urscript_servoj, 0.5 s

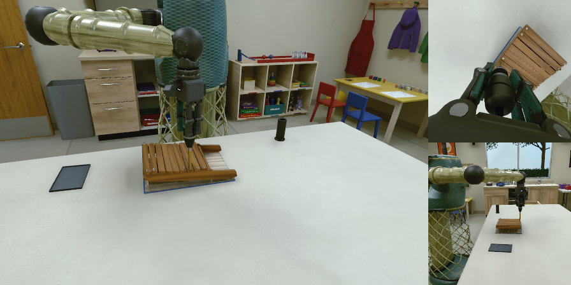R joints 91 29 86 99 90 87 -51, 745 -10 211, 0 -1 -100, -86 -51 0, 35. Torso joints 679. Base. Camera 1463 4 517, -89 8 -45, 8 100 2
servoj([1.5906, 0.5109, 1.4987, 1.7211, 1.5782, 1.5147, -0.8912])
rq_move(175)
set_torso([0.679])
set_base([0.000, 0.000, 0.0000])

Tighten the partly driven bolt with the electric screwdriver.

servoj([1.5870, 0.5146, 1.5032, 1.7243, 1.5793, 1.5157, 0.1277])
rq_move(197)
set_base([0.000, 0.000, 0.0001])
